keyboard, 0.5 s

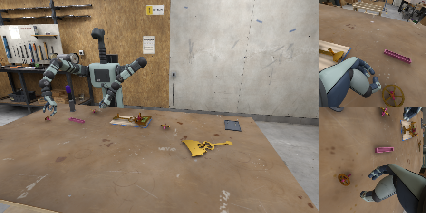R -787 454 1131, -41 86 -32, 91 40 -9, 41, tips 13 11 105, 20 62 105, 6 67 105, -9 34 55. L -470 456 1264, -78 63 1, -30 -38 87, 2, tips 15 -29 91, 15 -50 92, 5 -37 62, -9 -34 55. Base. Camera 526, 0 34 94, 100 0 0

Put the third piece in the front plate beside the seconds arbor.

R> a3 r1 w25 i11 e12 j4 x25 thumb 0 9 0 index 0 -6 0 middle 0 -10 0 L> d1
